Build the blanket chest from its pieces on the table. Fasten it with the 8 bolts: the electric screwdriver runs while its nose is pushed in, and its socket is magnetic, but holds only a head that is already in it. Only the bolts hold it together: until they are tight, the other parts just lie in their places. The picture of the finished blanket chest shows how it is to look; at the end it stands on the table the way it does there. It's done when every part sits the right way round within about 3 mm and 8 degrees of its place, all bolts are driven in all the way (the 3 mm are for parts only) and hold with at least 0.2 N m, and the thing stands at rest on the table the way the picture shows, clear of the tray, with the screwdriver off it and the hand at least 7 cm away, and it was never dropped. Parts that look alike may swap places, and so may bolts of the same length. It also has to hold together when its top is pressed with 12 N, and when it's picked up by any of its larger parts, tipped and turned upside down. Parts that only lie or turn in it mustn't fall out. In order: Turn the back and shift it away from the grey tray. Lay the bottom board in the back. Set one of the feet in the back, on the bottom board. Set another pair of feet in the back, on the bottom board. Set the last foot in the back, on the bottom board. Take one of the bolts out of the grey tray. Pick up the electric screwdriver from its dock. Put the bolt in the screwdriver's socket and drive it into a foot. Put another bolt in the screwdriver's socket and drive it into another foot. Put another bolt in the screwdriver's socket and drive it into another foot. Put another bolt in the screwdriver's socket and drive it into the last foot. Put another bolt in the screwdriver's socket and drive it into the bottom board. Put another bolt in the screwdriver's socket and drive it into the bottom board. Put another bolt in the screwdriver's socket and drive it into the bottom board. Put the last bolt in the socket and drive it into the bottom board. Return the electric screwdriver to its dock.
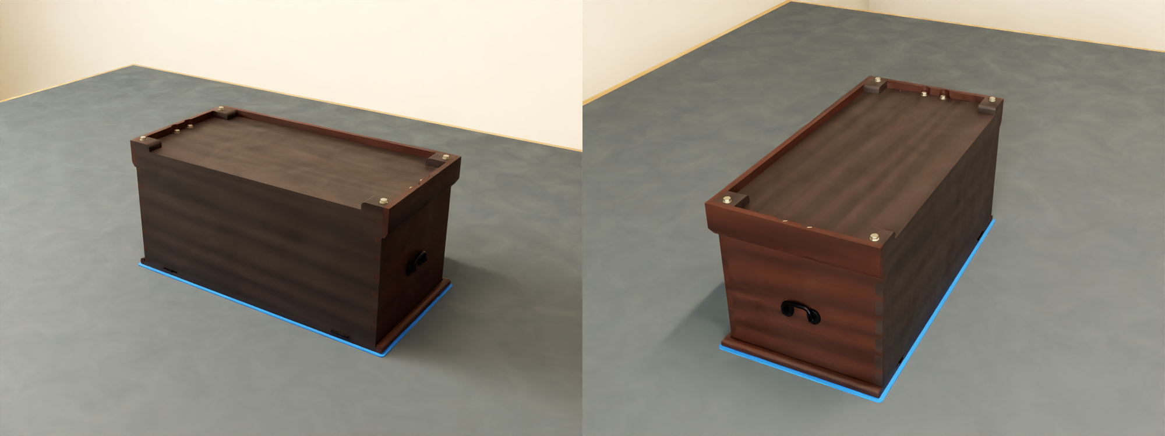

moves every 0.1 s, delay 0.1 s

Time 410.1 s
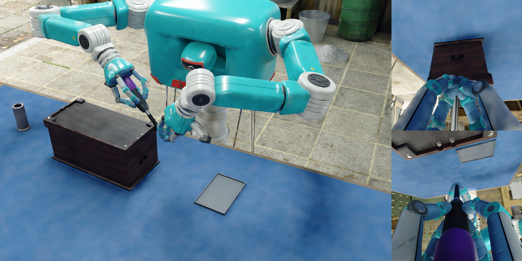C534 R462644500558563448577437510023t500482622i518500622m500518622r483500622e381617579 L481662483458585531505537407000t500505624i506500625m500495624r494500624e573629480

R505493498521521489500t499523485i469497478m495467476r535497473 Le500502500
R503495499510511494500t499523486i469497479m495467477r534497474e504492495
R501499501t499523485i469497478m495467476r534497474 Le500504499
R499494502t499523486i469497479m495467477r534497474e500496502
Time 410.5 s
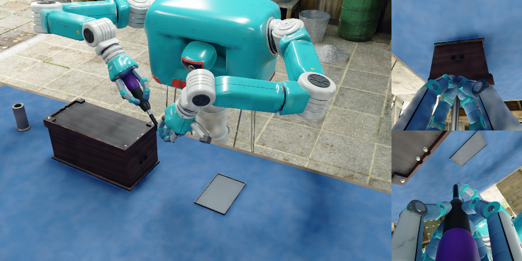C534 R463643499554570452564429469023t500482622i518500622m500518622r483500622e384612575 L481663483459585532505537407000t500505624i506500625m500495624r494500624e573629481

Rt499523486i469497478m495467476r535497473
R499494501t499523485i469497478m495467476r535497473
R499496502500500500500t499523485i469497478m495467476r535497473
Rt499523486i469497479m495467477r534497474
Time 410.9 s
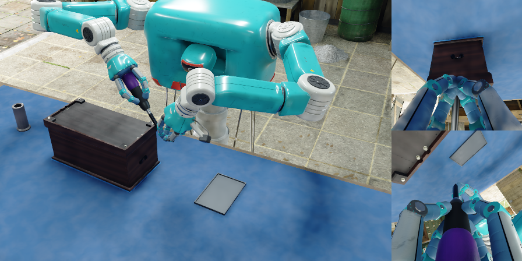C534 R463642499554569452563429469023t500482622i518500622m500518622r483500622e384611576 L481662483458585531505537407000t500505624i506500625m500495624r494500624e573629480

R500498501t499524485i469497478m495467476r534497473
Rt499524485i469497478m495467476r535497473
Rt499523485i469497478m495467476r535497473 L501499501t500488491i482500487m500516488r516500488
Rt499523486i469497479m495467477r535497474 L501498501t500501497i498500495m500501496r501500496
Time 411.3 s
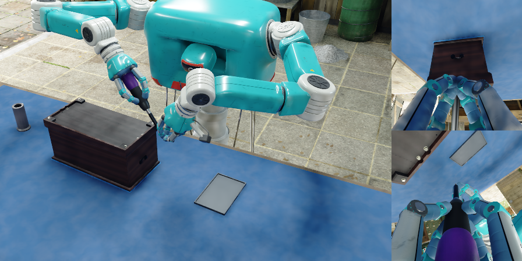C534 R463642499554569452563429469023t500482622i518500622m500518622r483500622e384611576 L481662483458585532505537407000t500505624i506500625m500495624r494500624e573630480

Rt499523486i469497479m495467477r534497474 Lt500512499i510500498m500488499r489500499
Rt499524485i469497478m495467476r534497473 Lt500513500i512500499m500487500r487500500
Rt499524485i469497478m495467476r535497473 Lt500510500m500488501r489500501
Rt499523485i469497478m495467476r535497473 Lt500505500
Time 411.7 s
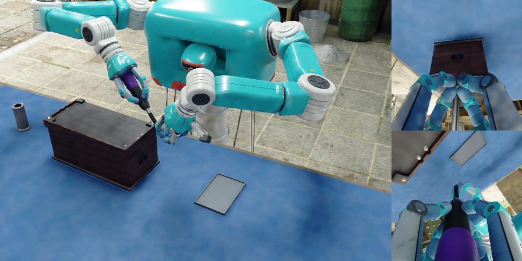C534 R462642499554569452563429469023t500482622i518500622m500518622r483500622e383611576 L481662483459585531505537407012t500514623i512500622m500489622r488500622e573630480

Rt499523486i469497478m495467477r534497474
Rt499523485i469497478m495467476r534497474
Rt499524485i469497478m495467477r534497474
Rt499524485i469497478m495467476r535497473
Rt499523485i469497478m495467476r535497473
Rt499523486i469497479m495467477r534497474
Rt499523485i469497478m495467476r534497474
Rt499524485i469497478m495467477r534497474
Rt499524485i469497478m495467476r535497473
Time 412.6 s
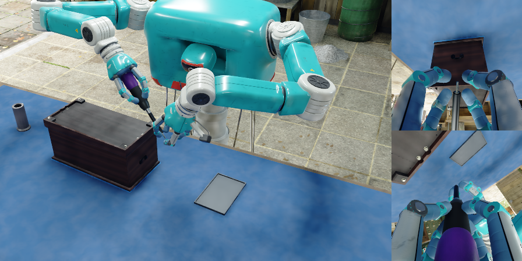C534 R462642499554569452563429469023t500482622i518500622m500518622r483500622e383611576 L481662483458585531505537407024t500519623i519500623m500481623r481500623e573629480

Rt499523485i469497478m495467476r535497473
Rt499523486i469497478m495467477r534497474
Rt499523485i469497478m495467476r534497474
Rt499524485i469497478m495467477r534497474
R500496502t499524485i469497478m495467476r535497473 L502498499
R498495503t499523485i469497478m495467476r535497473 L504498498
R494492506t499523486i469497478m495467477r534497474 L509497495
